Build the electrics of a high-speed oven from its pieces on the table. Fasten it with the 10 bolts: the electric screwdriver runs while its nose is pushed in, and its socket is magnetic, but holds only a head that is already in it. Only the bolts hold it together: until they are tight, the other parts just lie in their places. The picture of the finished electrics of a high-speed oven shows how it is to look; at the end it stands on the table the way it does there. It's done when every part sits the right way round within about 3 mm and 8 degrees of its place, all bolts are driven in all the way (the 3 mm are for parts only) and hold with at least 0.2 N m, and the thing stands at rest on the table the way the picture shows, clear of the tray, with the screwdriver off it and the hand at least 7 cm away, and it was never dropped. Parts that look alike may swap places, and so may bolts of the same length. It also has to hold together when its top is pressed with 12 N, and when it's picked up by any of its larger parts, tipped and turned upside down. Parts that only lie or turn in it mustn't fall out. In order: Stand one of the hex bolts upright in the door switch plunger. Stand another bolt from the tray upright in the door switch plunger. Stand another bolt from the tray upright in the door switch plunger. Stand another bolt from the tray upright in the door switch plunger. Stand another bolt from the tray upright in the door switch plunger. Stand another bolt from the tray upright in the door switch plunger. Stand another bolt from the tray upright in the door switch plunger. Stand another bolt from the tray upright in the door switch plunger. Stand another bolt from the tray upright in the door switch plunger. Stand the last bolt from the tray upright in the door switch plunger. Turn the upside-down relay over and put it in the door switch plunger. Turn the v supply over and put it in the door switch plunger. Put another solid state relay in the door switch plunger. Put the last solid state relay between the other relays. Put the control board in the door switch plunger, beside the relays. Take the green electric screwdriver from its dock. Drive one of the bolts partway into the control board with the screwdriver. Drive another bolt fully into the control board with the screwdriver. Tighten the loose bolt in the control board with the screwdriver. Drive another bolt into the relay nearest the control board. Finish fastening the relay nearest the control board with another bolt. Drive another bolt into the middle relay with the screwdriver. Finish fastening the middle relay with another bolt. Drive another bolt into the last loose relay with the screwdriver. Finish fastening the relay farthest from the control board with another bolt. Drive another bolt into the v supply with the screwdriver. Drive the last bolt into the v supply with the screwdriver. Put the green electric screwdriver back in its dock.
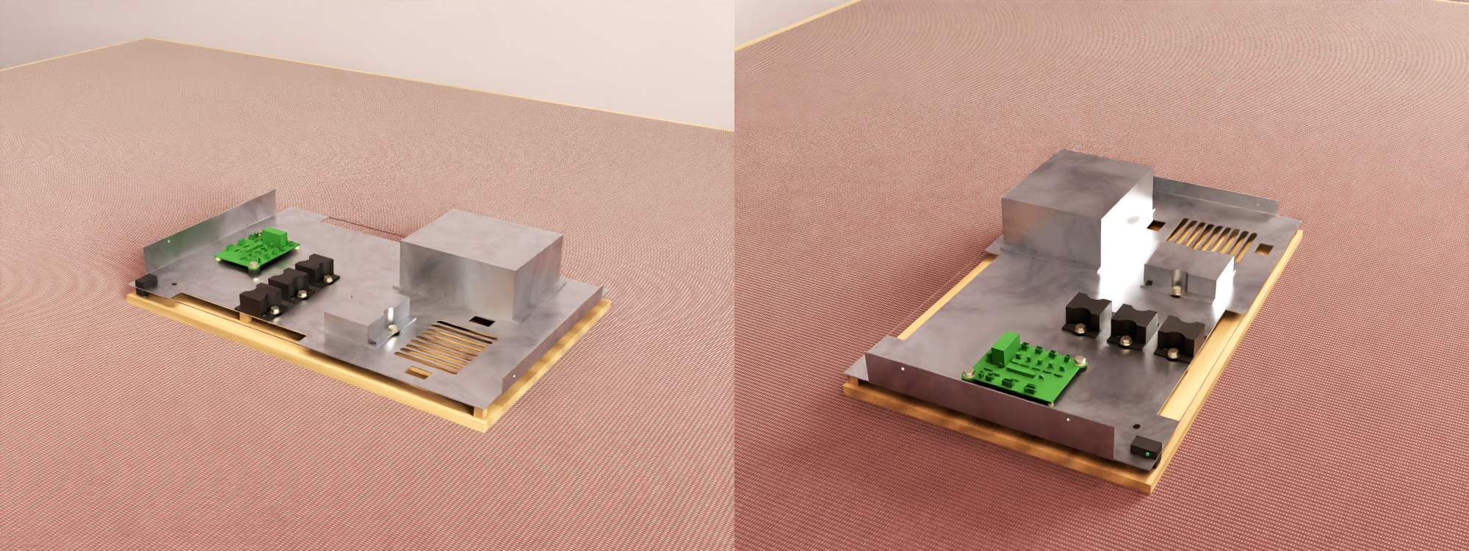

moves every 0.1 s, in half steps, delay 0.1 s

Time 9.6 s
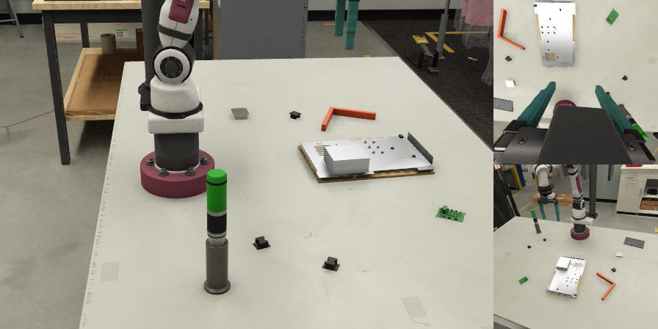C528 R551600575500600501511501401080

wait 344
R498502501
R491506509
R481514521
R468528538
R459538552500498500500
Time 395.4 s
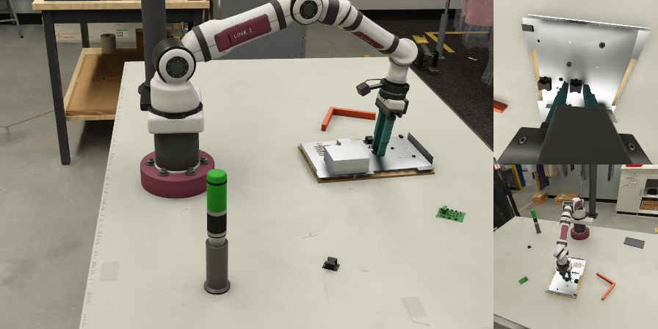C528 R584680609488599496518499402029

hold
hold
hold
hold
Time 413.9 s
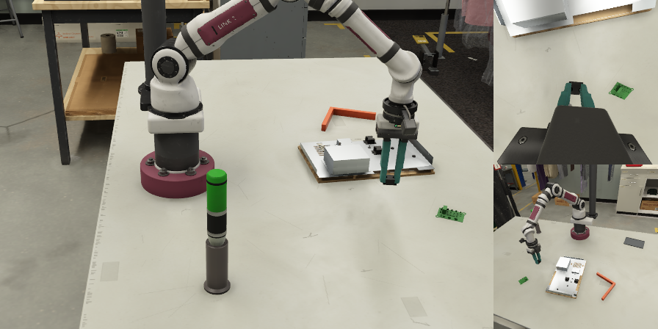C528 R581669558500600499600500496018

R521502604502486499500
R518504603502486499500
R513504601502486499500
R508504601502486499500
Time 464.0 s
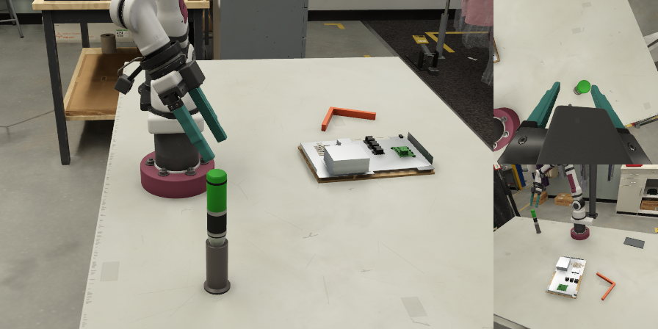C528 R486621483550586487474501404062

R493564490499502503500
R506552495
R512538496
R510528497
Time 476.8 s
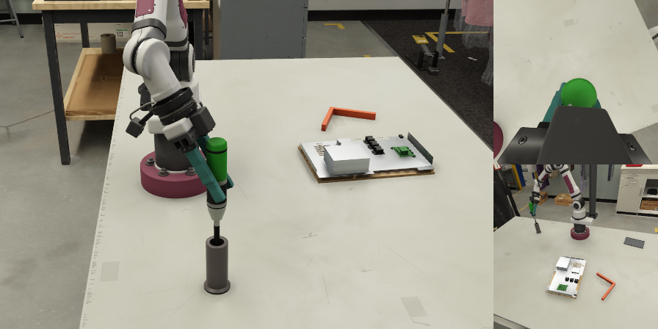C528 R493629479548587486472500404034

R524434530500494500500
R536448549502486499500
R545462567502478499500
R551474580501472497500
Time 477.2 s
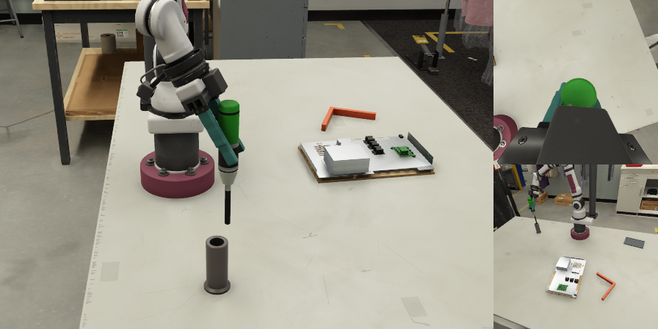C528 R500620489549587490480500402034

R555480587501470497500
R556482588502468499500
R555484587502468499500
R556486584502468499500
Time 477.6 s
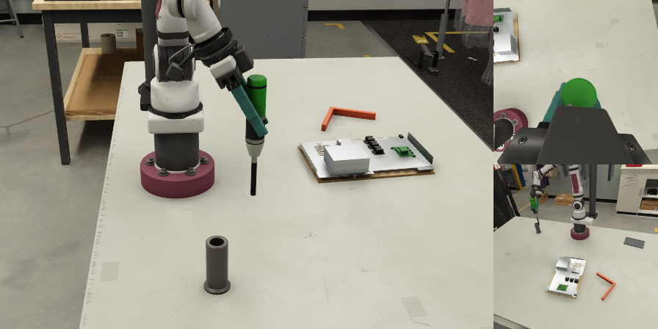C528 R512616508550587501502500400034

R559488582502468499500
R561490581502468499500
R561492581502468499500
R561494581504468498500
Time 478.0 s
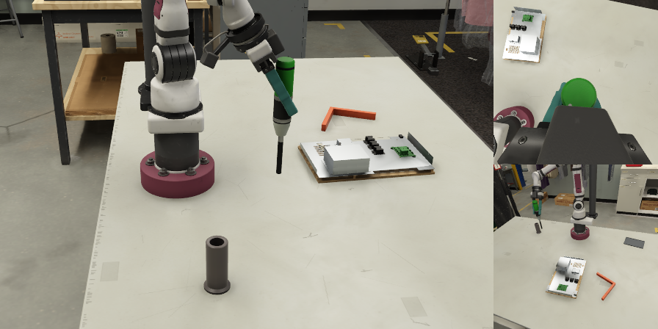C528 R524615525547587512525500403034

R558494585503468496500
R554494589501468497500
R549494594501468497500
R545496598502468499500
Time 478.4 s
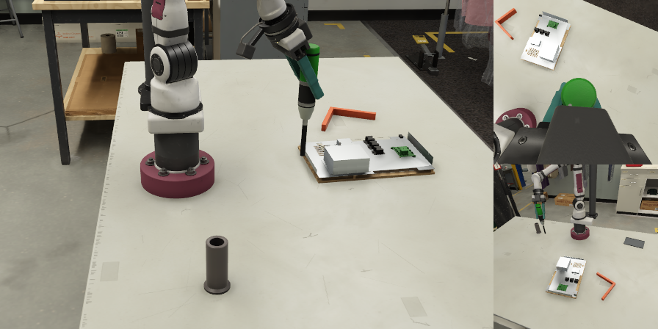C528 R536614544544587523547500412034

R539498599504470498500
R531498598504468498500
R529500597502468499500
R530500595502468499500
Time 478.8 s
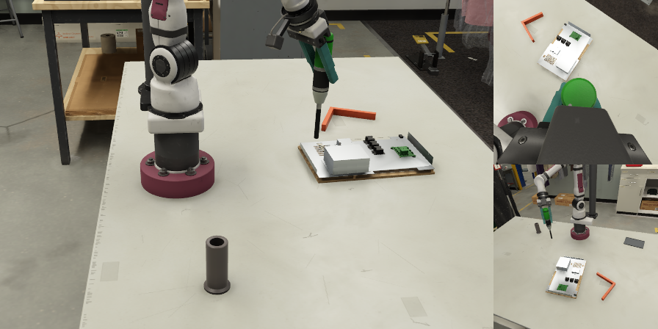C528 R543614565537587532566500424034

R531498597504468498500
R529498597504468498500
R530498599502468499500
R528500600502468499500
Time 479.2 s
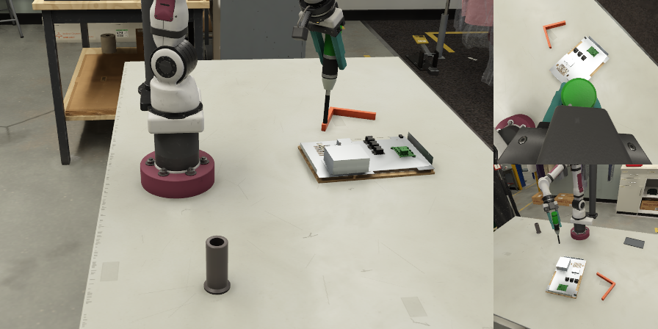C528 R550614586528587540581500442034

R527506598504470498500
R527516594504470498500
R524538580502470499500
R520558562502472499500
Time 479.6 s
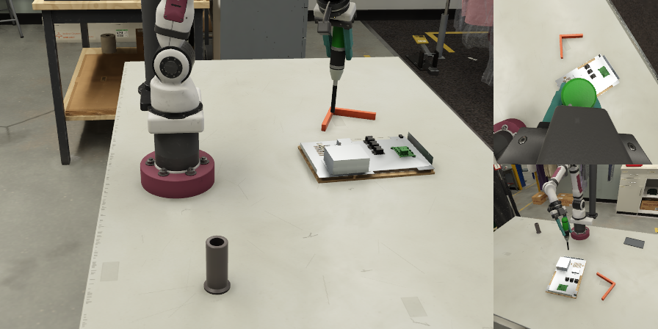C528 R555619606518587546592501462034

R513574538502480499500
R505582520502488499500
R501570506
R497554499
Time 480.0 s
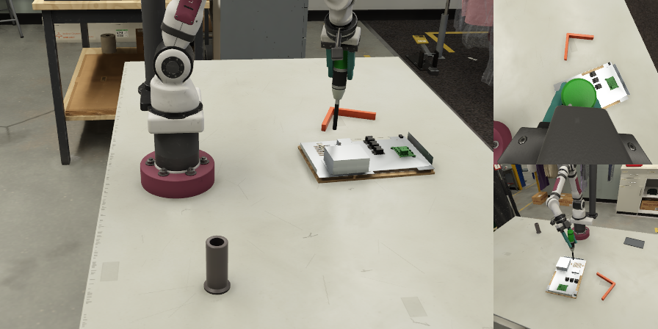C528 R557635612513586549596501472034

R497542499
R497528499
R499518498
R499510498
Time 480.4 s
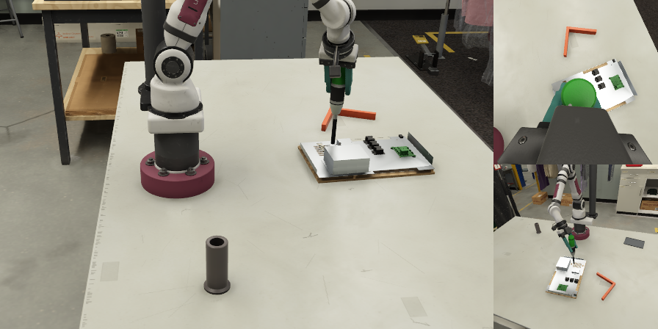C528 R557642611514587548596501472034

R500504500
R500500500
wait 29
R500500500
R500508500
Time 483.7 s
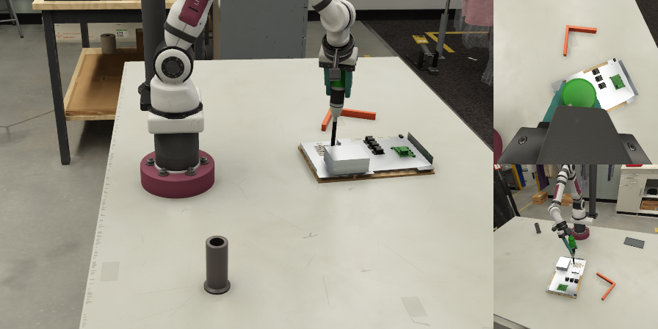C528 R557643611514587548596501472034

R500514500
R498516501
R500512500
R502506499
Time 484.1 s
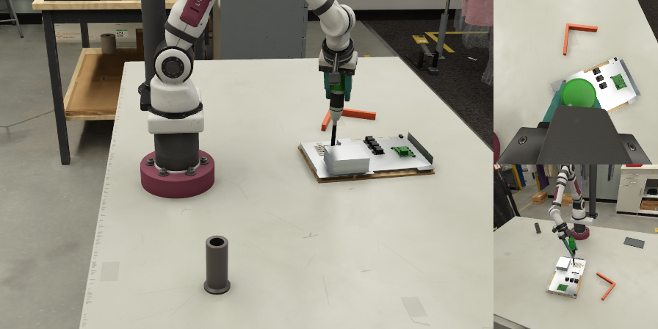C528 R557646612514587548596501472034

R504504498
R499502498
R495500498
R498498501
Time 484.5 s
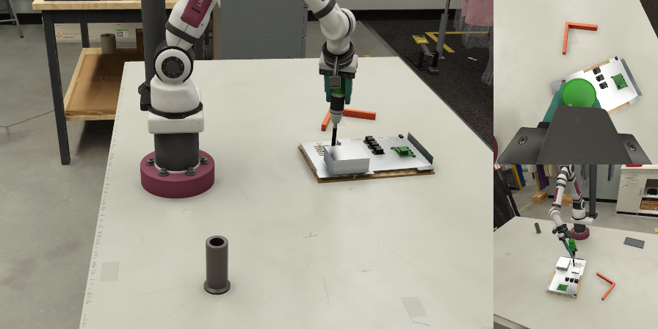C528 R557647611514587548596501472034

R503498505
R499500503
R495500498500496500500
R496500497500482500500
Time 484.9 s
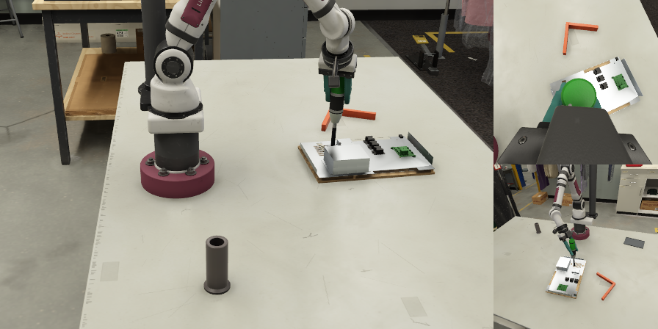C528 R556647612514587548596500472034

R501500497500468500500
R499500498500462500500
R496500500500460500500
R493500499500462500500
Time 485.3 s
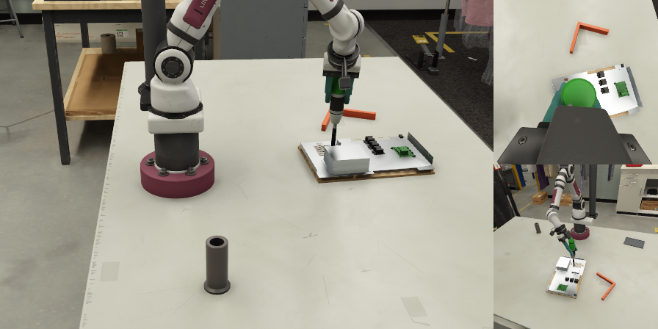C528 R556647612500587550600501499034

R491500500500462500500
R494500501500462500500
R496500502502460499500
R496500500502460499500
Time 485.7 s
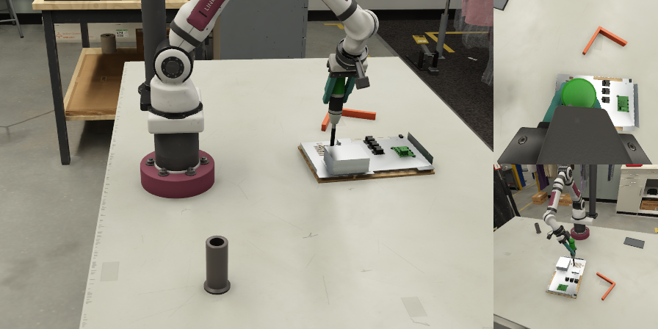C528 R554647612487587548597501525034

R495500498499470498500
R499500498499498498500
R506500499500526500500
R507500501500538500500
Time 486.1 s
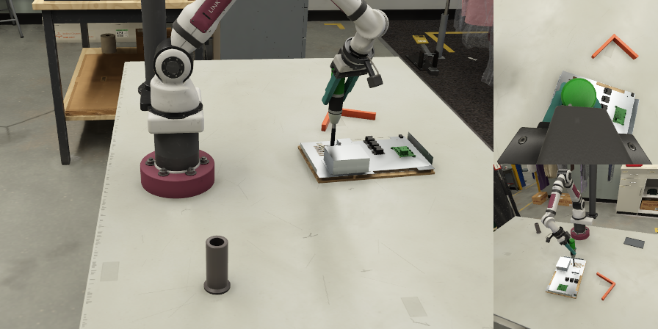C528 R554647611482587547594500535034

R505500502500540500500
R503500501500538500500
R502500499501538502500
R504500500501540502500
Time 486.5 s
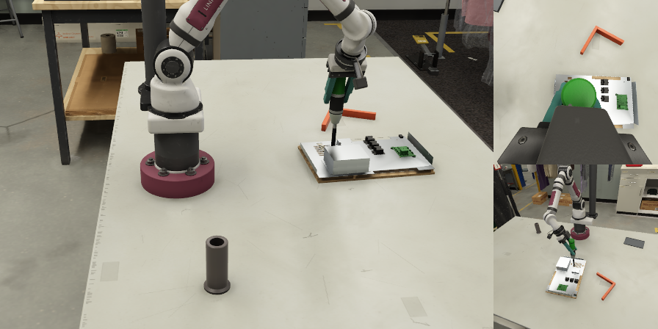C528 R555647612497586550600500507034

R507500501498540501500
R506500499498538501500
R504500498500538500500
R504500498500538500500
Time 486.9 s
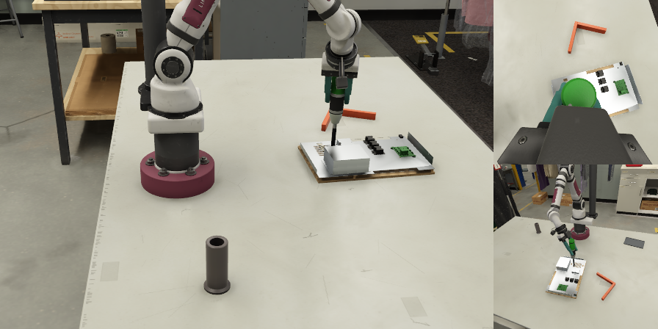C528 R557647611512587549597500477034

R504502498501534502500
R502502499501520502500
hold
hold
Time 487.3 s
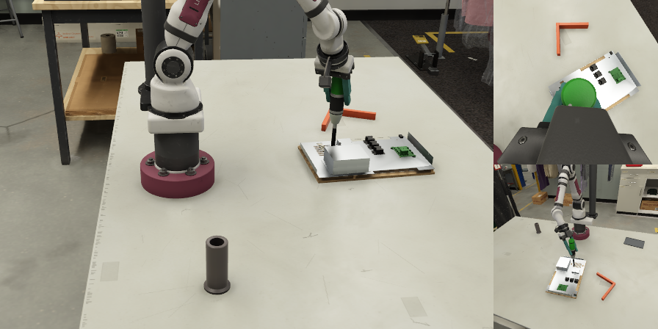C528 R557647611521586546591500458034

hold
hold
hold
hold
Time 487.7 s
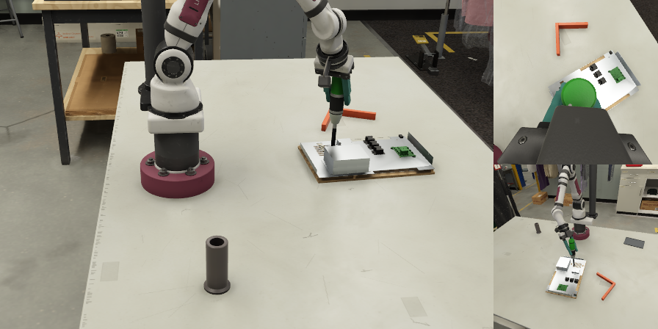C528 R557647611521586546591500458034

hold
hold
hold
hold
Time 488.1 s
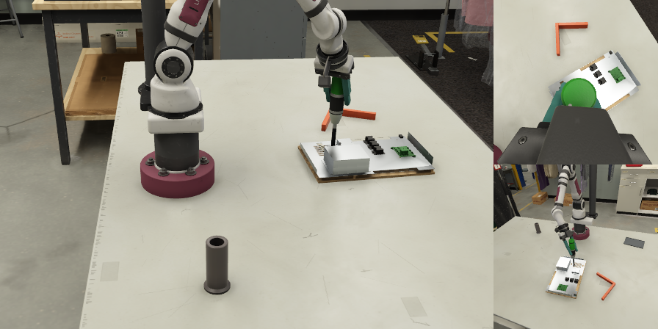C528 R557647611521586546591500458034

hold
hold
hold
hold
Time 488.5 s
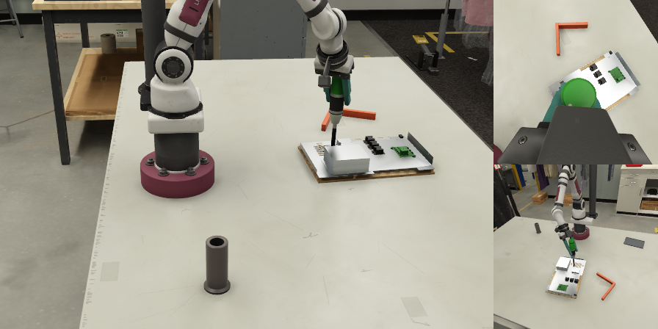C528 R557647611521586546591500458034

hold
hold
hold
hold
R500500500500496500500
